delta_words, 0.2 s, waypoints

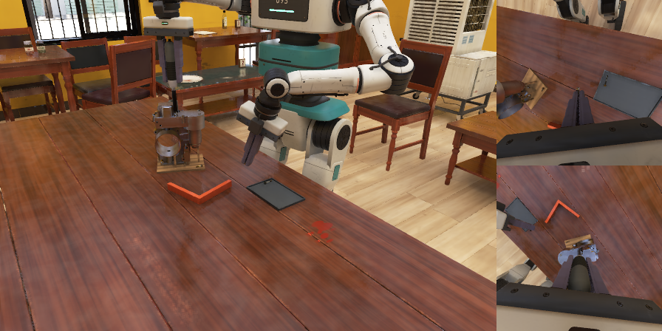R -219 264 1110, 0 100 -2, -98 0 21, 30. L 0 478 1005, -28 93 23, 83 35 -43, 3. Base. Camera 553, 0 44 90, 100 -1 0

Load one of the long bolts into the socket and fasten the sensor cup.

R left 2 down 6 tipaway 0 close 30 L left 29 up 42 away 40 tipaway 23 ccw 21 tipleft 6 close 3 B500500500
